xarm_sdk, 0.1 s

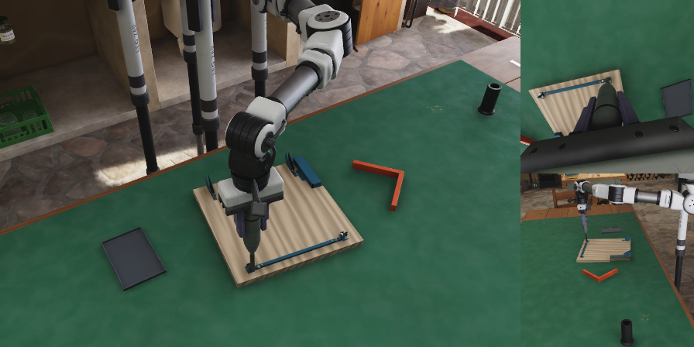R 501 -613 153, 0 0 -100, -64 -77 0, 35. Base. Camera 825 -1199 896, -34 66 -67, 89 46 0
arm.set_servo_cartesian([501.5, -612.8, 153.1, -179.9, -0.1, -39.5])
arm.set_gripper_position(269)
base.move(0.0, 0.0, 0.0)

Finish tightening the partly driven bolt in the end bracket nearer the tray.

arm.set_servo_cartesian([501.5, -612.7, 154.7, -179.9, -0.2, -39.5])
arm.set_gripper_position(0)
base.move(-0.1, -0.1, 0.0)
